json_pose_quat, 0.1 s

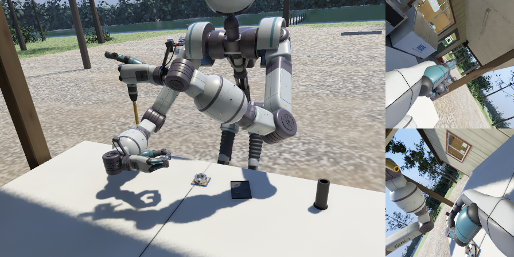R 659 -85 170, -72 68 8, 69 73 0, 0, tips 24 50 133, 28 66 135, 9 54 86. L 663 -236 510, -57 -82 0, -82 57 5, 0, tips 84 -118 98, 31 -44 79, 7 -45 77. Base. Camera 1448 436 675, -81 -43 -39, -43 90 -8
{"right": {"position": [0.659, -0.085, 0.170], "rotation": [0.684, -0.251, -0.629, -0.272], "gripper": 0.000, "thumb": [0.024, 0.050, 0.133], "index": [0.028, 0.066, 0.135], "middle": [0.009, 0.054, 0.086]}, "left": {"position": [0.663, -0.236, 0.510], "rotation": [0.634, 0.344, -0.620, 0.310], "gripper": 0.000, "thumb": [0.084, -0.118, 0.098], "index": [0.031, -0.044, 0.079], "middle": [0.007, -0.045, 0.077]}, "base": [0.000, 0.000, 0.000]}

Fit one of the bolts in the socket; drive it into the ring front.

{"right": {"position": [0.666, -0.106, 0.176], "rotation": [0.695, -0.255, -0.607, -0.289], "thumb": [0.024, 0.052, 0.132], "index": [0.028, 0.065, 0.134]}, "left": {"position": [0.663, -0.236, 0.511], "rotation": [0.632, 0.345, -0.622, 0.309], "thumb": [0.083, -0.118, 0.099], "index": [0.032, -0.049, 0.074], "middle": [0.007, -0.049, 0.070]}}
